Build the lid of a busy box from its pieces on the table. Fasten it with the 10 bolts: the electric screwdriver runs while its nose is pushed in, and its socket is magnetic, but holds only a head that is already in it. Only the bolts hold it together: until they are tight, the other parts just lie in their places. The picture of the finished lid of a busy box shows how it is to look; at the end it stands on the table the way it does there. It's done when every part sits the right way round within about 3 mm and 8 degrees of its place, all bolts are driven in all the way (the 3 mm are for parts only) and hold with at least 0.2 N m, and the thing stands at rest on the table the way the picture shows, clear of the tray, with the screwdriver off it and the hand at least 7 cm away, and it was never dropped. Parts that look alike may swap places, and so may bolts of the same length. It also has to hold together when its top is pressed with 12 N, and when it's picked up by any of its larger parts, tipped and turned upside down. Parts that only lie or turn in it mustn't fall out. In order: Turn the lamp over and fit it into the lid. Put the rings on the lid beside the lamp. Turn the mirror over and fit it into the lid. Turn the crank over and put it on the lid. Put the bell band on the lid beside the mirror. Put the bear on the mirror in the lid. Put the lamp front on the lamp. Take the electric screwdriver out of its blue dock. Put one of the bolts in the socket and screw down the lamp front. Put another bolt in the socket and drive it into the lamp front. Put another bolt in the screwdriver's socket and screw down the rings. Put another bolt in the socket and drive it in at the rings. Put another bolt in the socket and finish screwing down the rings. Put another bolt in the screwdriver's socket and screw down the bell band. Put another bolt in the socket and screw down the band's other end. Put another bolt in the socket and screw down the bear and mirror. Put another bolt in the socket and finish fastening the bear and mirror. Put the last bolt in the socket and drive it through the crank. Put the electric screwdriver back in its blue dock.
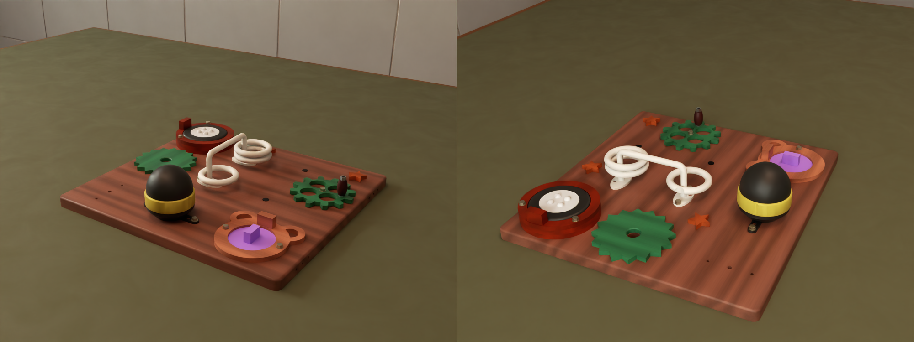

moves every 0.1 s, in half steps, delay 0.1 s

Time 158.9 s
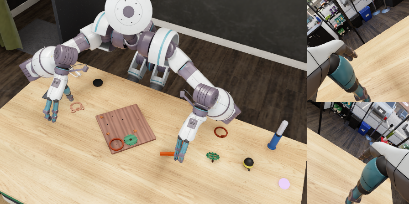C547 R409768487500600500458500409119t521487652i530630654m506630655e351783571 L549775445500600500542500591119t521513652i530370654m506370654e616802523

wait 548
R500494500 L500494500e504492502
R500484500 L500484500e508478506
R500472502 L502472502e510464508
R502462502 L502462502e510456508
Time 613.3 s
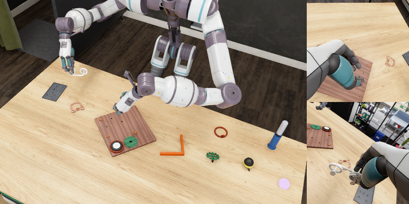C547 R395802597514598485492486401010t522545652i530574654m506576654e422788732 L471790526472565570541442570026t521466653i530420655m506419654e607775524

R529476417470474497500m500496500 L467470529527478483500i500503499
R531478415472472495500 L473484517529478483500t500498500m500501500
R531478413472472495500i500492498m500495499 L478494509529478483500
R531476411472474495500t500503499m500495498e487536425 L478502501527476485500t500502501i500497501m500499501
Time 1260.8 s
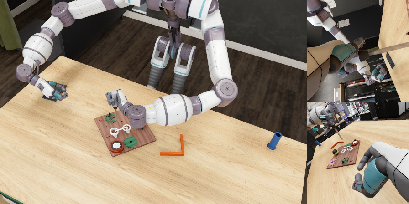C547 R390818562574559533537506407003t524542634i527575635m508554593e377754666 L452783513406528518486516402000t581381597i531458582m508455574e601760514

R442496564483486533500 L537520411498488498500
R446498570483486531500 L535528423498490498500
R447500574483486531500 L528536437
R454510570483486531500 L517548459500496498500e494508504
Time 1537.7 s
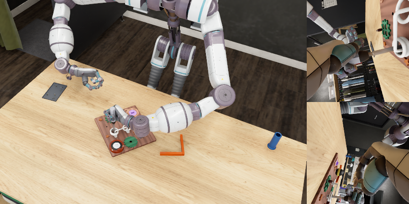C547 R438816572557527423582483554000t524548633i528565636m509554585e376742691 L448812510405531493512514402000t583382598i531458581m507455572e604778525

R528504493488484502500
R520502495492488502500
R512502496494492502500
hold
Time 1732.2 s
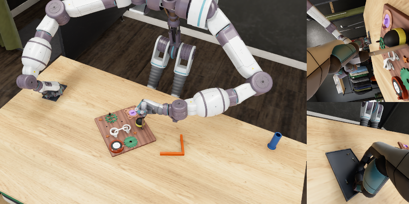C547 R365849584499599517592494539003t524542633i527575635m508554593e375741648 L490809512417534455552516416000t584382598i531458581m507456571e654770544

hold
L498500498
hold
L500500498
hold
Rt500498502 L500502500
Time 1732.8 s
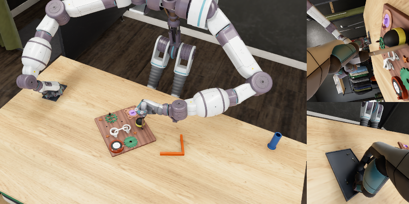C547 R365849584499599517592494539003t524542633i527575635m508554593e375741648 L490809512417534455552516416000t584382598i531458581m507456571e654770544

hold
hold
L500498500
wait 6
Rt500498502
hold
hold
hold
Rt500502501i500497500 L500500500
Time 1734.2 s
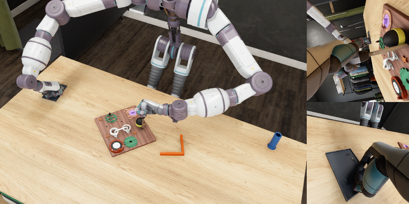C547 R365849584499599517592494539003t524541633i527575635m508554593e375741648 L490809512417534455552516416000t584382598i531458581m507456571e654770544

Rt500504500i500495500 L500504500
Rt500504500 L500506500
Rt500504500i501495500 L500506500
Ri501495500 L500504500
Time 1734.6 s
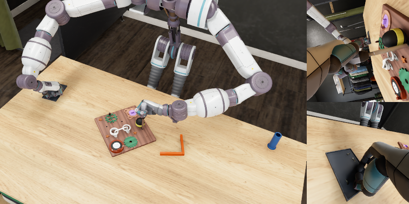C547 R365849584499599517592494539000t524546633i527570636m508554593e375741648 L490810512417534455552516416000t584382598i531458581m507456571e654770544

Rt500502501i501495500 L500506500
Rt500503501i500497500 L500506500
Ri499500500
Rt500504501i500501500
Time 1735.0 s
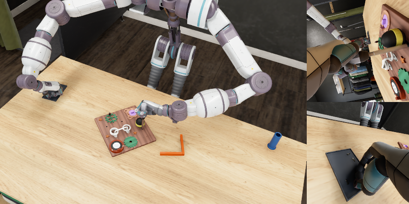C547 R365849584499599517592494539000t524549633i528566636m508554593e375741648 L490811512417534455552516416000t584382598i531458581m507456571e653770544

Rt500500499i500498499
Rt500500499i501496498m500500497 L500506500
Rm500499496
Rm500500496
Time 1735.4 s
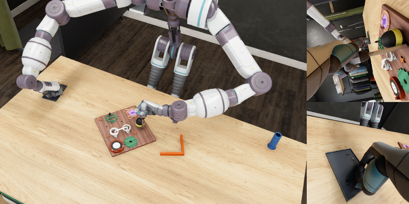C547 R366849584499599517592494539000t524549632i528565635m508554590e375741648 L490811512417534455552516416000t584382598i531458581m507456571e653770544

R498500500m500500496 L500506500
R498494500m500500496
R498486500500502500500m500500497 L502506502
R504472500504504502500
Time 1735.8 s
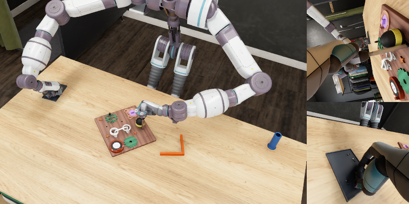C547 R365848584499599517592494539000t524548632i528565635m508554586e375741648 L490811512418534455552516416000t584382598i531458581m507456571e653770544

R510456502510512504500 L502506502
R518442503518520505500m500500499
R520436505524526507500
R522434505526526507500
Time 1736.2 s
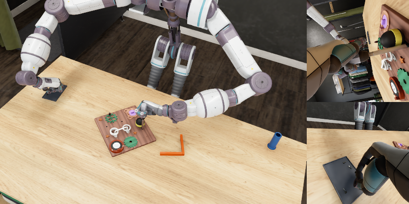C547 R368837585498596527596495527000t524548632i528565635m508554584e373736651 L490811512417534455552516416000t584382598i531458581m507456571e653771544

R524436507528528507500
R526442507528528505500
R530450509528528505500e496480504 L500506500
R536458513528528503500
